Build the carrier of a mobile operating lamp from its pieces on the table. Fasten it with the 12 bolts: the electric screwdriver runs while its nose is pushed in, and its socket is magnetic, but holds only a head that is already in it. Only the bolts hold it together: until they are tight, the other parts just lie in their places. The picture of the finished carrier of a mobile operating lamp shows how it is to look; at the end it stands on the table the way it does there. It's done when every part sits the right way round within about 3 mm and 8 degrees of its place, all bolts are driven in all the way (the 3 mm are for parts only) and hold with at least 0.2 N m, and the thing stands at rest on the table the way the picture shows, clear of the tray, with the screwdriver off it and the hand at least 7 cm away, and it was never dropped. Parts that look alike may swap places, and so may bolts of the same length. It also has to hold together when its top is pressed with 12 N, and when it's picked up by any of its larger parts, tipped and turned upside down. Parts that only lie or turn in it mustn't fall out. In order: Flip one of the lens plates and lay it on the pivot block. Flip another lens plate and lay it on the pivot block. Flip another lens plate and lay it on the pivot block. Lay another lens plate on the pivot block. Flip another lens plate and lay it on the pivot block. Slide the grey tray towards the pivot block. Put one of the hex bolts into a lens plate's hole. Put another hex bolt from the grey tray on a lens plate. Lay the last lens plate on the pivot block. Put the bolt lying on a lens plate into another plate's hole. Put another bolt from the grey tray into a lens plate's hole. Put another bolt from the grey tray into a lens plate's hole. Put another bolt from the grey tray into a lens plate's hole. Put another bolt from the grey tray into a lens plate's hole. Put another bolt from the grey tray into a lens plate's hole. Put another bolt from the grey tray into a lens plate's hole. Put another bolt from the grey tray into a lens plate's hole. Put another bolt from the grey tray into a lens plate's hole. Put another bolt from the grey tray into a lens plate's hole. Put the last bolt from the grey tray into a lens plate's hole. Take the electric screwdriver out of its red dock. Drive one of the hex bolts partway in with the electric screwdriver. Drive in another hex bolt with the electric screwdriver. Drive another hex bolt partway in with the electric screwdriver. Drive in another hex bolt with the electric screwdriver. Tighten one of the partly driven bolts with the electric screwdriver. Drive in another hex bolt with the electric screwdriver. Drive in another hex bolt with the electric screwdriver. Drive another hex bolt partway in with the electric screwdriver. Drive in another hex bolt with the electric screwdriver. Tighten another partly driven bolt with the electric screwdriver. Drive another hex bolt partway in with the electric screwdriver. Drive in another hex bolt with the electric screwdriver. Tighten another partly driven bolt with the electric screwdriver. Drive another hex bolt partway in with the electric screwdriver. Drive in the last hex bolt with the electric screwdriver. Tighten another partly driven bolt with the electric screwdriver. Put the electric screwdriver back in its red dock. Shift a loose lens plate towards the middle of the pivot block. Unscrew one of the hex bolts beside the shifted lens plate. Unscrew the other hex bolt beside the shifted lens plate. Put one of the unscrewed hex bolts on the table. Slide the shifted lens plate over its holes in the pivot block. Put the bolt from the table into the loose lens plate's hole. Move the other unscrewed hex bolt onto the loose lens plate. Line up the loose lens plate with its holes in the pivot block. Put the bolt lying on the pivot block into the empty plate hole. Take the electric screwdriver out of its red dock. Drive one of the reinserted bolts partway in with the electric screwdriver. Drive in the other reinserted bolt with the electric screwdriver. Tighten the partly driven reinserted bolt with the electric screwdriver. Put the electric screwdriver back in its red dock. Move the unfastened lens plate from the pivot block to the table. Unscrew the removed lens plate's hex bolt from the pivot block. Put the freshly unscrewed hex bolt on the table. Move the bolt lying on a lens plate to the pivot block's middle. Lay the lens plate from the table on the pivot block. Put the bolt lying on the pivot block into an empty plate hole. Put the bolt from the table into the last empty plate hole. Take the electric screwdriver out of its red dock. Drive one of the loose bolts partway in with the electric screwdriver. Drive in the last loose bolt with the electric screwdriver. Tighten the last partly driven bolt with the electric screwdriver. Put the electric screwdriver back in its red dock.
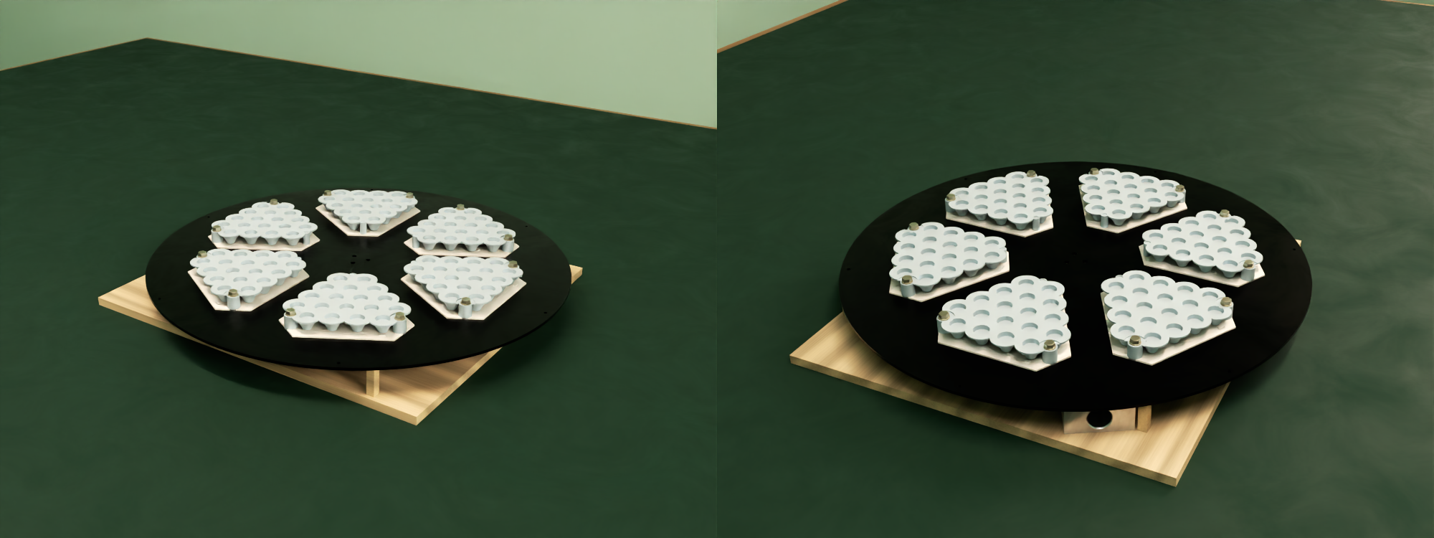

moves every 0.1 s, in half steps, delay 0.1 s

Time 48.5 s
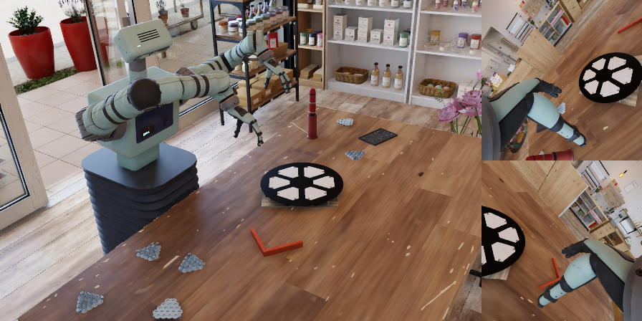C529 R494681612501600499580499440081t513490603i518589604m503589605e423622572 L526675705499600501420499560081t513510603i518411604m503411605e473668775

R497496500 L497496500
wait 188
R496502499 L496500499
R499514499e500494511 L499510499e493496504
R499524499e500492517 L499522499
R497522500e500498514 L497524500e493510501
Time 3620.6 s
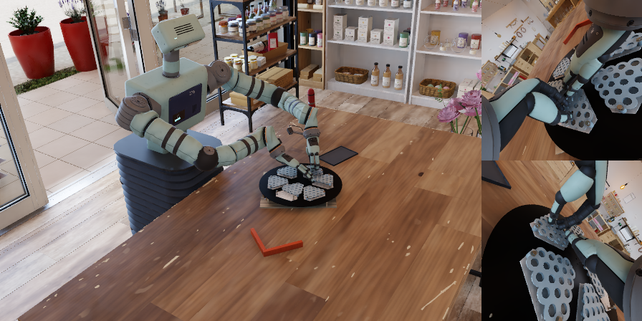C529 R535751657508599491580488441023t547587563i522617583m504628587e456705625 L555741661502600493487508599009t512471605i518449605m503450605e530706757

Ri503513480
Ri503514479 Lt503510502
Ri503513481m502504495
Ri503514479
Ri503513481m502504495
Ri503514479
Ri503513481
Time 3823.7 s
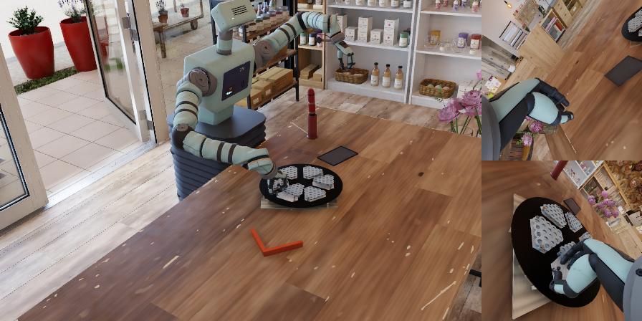C529 R516744625499600499580501560008t514525590i515554592m506537562e436689640 L605680766500600502433499574010t513473605i518449605m503450605e567647855

R497496500500548500500
R496496501500566500500
R497496503500576500500
R499498501499580499500
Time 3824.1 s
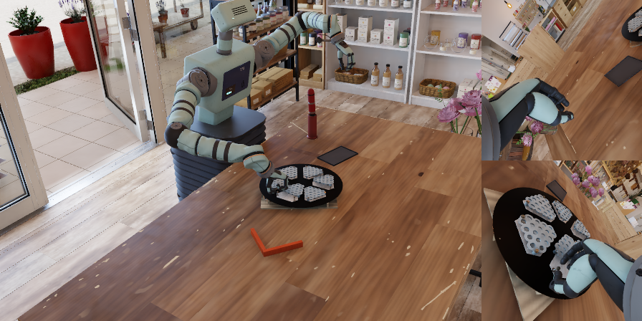C529 R516744625498600500597502523008t514525590i515554592m506537562e428685640 L605680766500600502433499574010t513473605i518449605m503450605e567647855

R499498501499580499500
R499496501500580500500
R499496501500580500500
R499496501499580499500
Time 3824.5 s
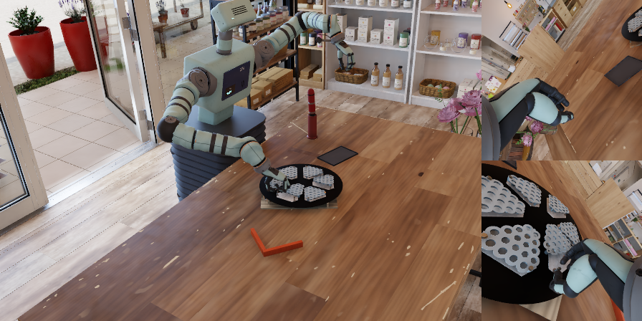C529 R516744626498600501593503462008t514525590i515554592m506537562e425682639 L605680766500600502433499574010t513473605i518449605m503450605e567647855

R499496501499580499500
R499498501500582500500
R499498501499582501500
R496496501499580501500
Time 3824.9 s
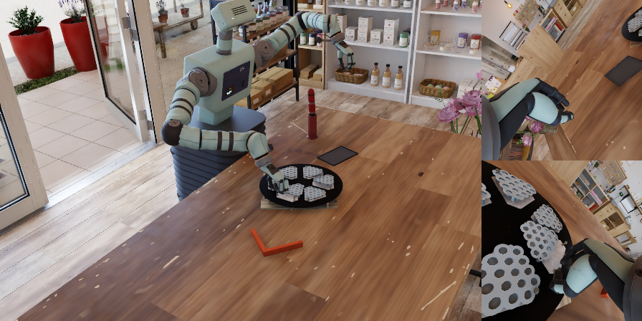C529 R517744626500600503554502416008t514525590i515554592m506537562e432687639 L605680766500600502433499574010t513473605i518449605m503450605e567647855

R496496501499570501500
R499496501499554501500
R499498501500532503500
R499498501500512503500
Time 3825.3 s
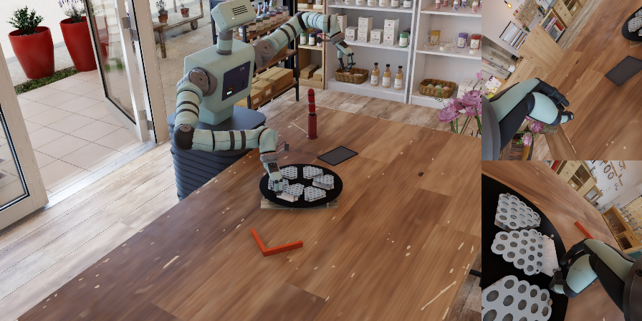C529 R518744626501600502509502400008t514525590i515554592m506537562e440691640 L606680766500600502433499574010t513473605i518449605m503450605e567647855

hold
hold
hold
hold
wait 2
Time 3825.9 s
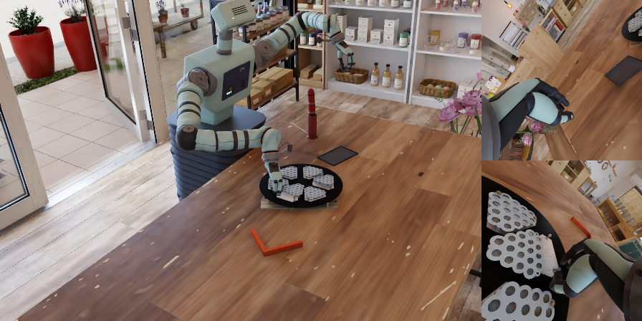C529 R518744626500600502507502400008t514525590i515554592m506537562e440691640 L605680766500600502433499574010t513473605i518449605m503450605e567647855

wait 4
Ri500498500
Rt500504501i500495500
R497496500i500495500
Ri500495500
Rt500502500i501495500
Rt500502500i501495500
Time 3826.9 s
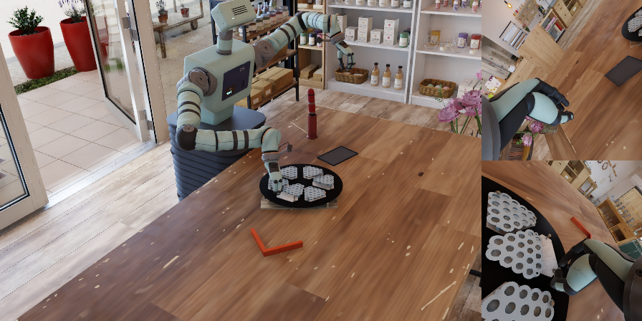C529 R518744626500600502507502400001t514529591i515548592m506537562e440691640 L605680766500600502433499574010t513473605i518449605m503450605e567647855

Rt500503499i501495499
Rt500504500i500499500
Rt500504500
Rt500504500
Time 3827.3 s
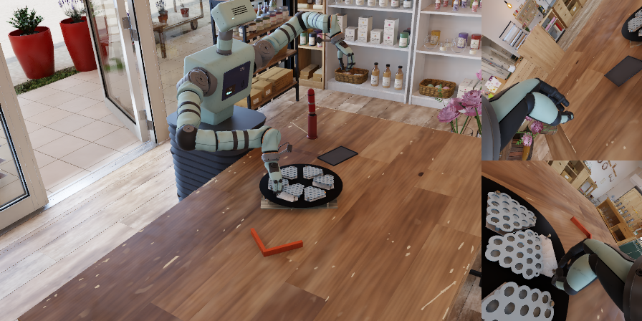C529 R518744626500600502507502400000t514532591i516546592m506537562e440691640 L605680766500600502433499574010t513473605i518449605m503450605e567647855

Rt500500499i500497499
Rt501502498i501495497m500500498
Rm500500497
Rt501503498i501494497
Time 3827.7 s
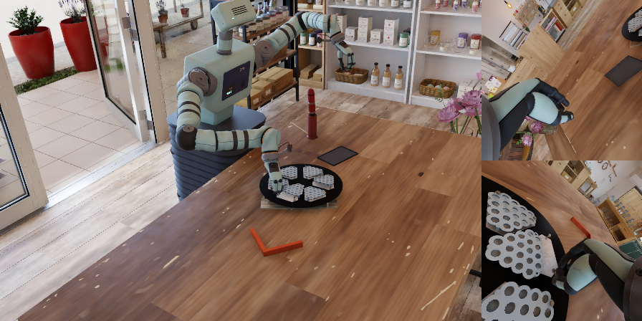C529 R518744626500600502507502400000t515532591i516545592m506537561e440691640 L605680766500600502433499574010t513473605i518449605m503450605e567647855

Rm500500497
Ri501495498m500500497
R497500503
Rm500500497
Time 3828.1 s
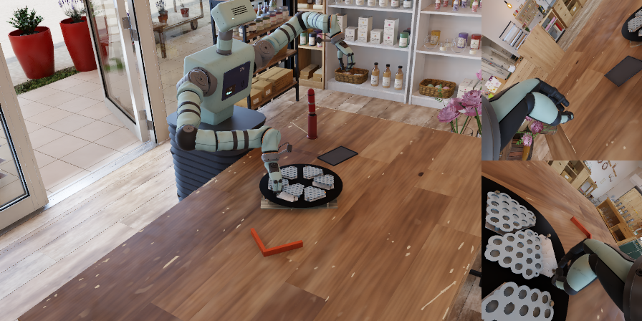C529 R518744625500600502507502400000t515531591i516545592m506537557e440691640 L605680766500600502433499574010t513473605i518449605m503450605e567647855

hold
R500500503500492500500
R500500503500482500500
R500498503500468500500e482488498
R499500501500456500500t500504498
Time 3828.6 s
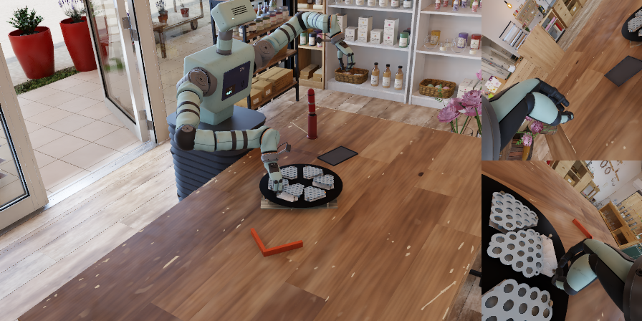C529 R518744626500600502516502401000t515531591i516545592m506537555e438689639 L605680766500600502433499574010t513473605i518449605m503450605e567647855

R499500501500450500500
R499498501500448500500
R499498501501448499500
R497498503501448499500
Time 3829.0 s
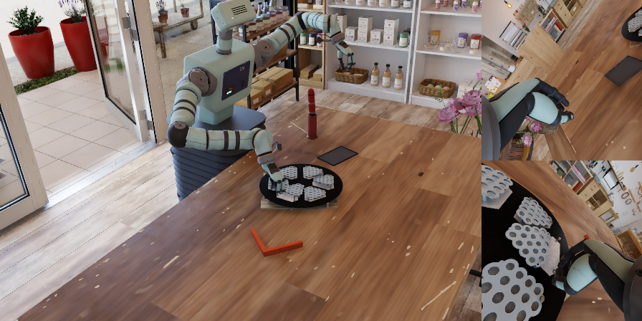C529 R518744626499600502552502414000t514531591i516545592m506537555e431686639 L605680766500600502433499574010t513473605i518449605m503450605e567647855

R496498501499448499500
R497498500499448499500
R497500500500450500500
R497500500500450500500t501504498
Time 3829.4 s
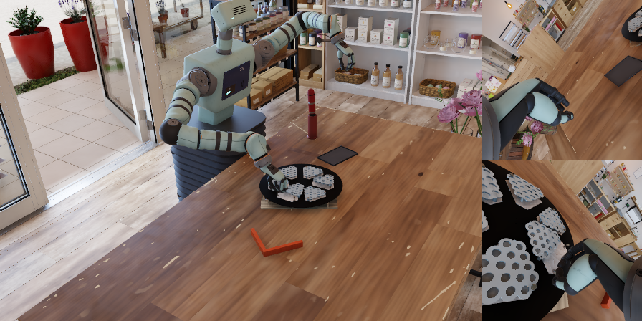C529 R517744626499600501581502441000t514531591i516545592m506537555e426683640 L605680766500600502433499574010t513473605i518449605m503450605e567647855

R499500501501448499500
R499500501501448499500
R497500500500448500500
R497500500500448500500
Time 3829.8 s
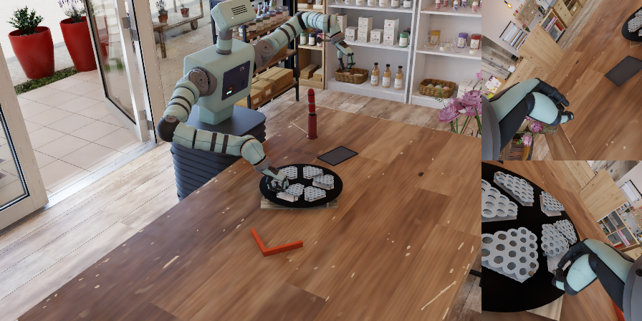C529 R517744626499600501597502476000t514531591i516545592m506537555e425681639 L605680766500600502433499574010t513473605i518449605m503450605e567647855

R497500500500450500500
R497500500500450500500
R497500500500448500500
R497500500500448500500
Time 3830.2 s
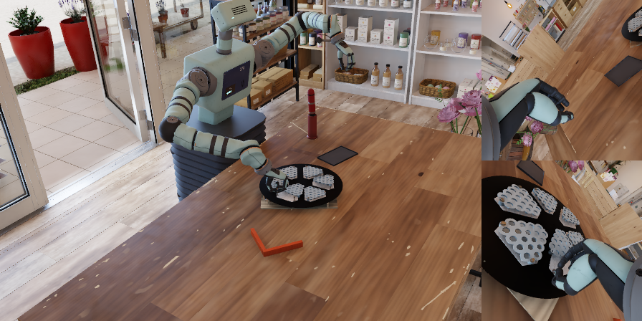C529 R516744626498600500599502515000t514531591i516545592m506537555e428683639 L605680766500600502433499574010t513473605i518449605m503450605e567647855

R497500500500448500500
R497500500500448500500
R497500500500456500500
R497500500500468500500
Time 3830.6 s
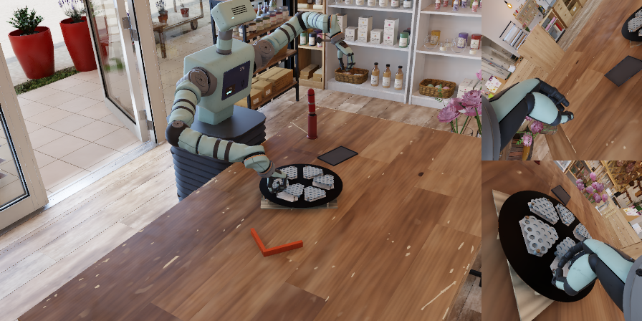C529 R516744625499600499586502551000t514531591i516545592m506537555e434687639 L605680766500600502433499574010t513473605i518449605m503450605e567647855

R497500500500480500500
hold
hold
hold
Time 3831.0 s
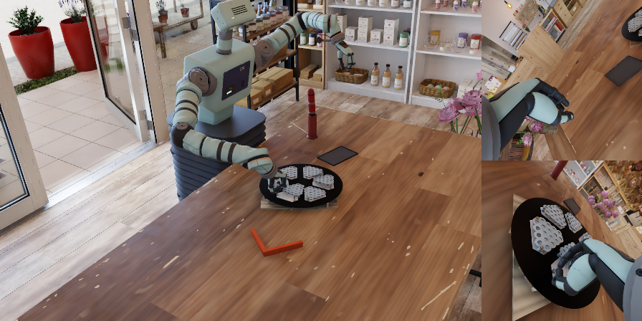C529 R516744625499600499579501561000t514531591i516545592m506537555e436688639 L605680766500600502433499574010t513473605i518449605m503450605e567647855

hold
hold
hold
hold
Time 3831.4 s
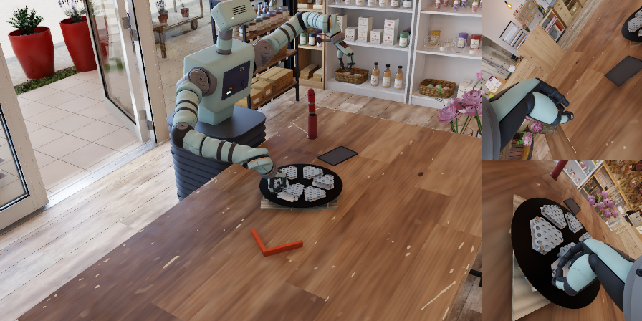C529 R516744625499600499579501561000t514531591i516545592m506537555e436688639 L605680766500600502433499574010t513473605i518449605m503450605e567647855

R496500499
R494500497
hold
Rt501504498
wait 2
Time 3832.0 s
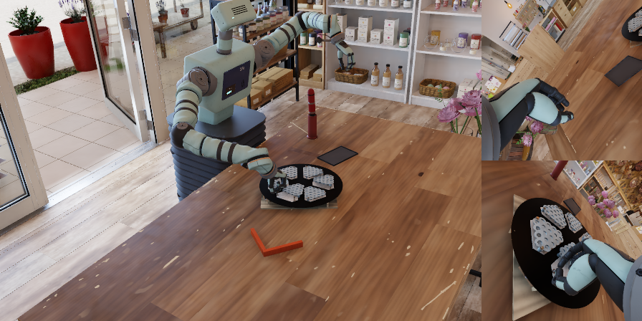C529 R516744625499600499579501561000t514531591i516545592m506537555e436688639 L606680767500600502433499574010t513473605i518449605m503450605e567647855

hold
hold
hold
hold
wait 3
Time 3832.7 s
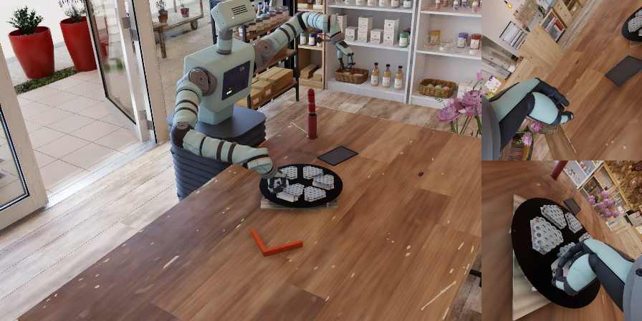C529 R516744625499600499579501561000t515531591i516545592m506537555e436688639 L606680767500600502433499574010t513473605i518449605m503450605e567647855

hold
Ri500496498
R496500499t500501499i500498499
R497500500t500499500i500501500
hold
Rt500498500i500502500
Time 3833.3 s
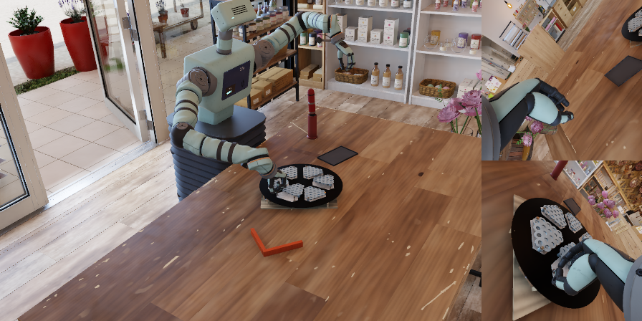C529 R516744625499600499579502561000t514531590i516545592m506537555e436688639 L605680766500600502433499574010t513473605i518449605m503450605e567647855

R497500500t500497500i500503500
Rt500495500i500506500
Rt500495500i499509500m500500504
Rm500500505
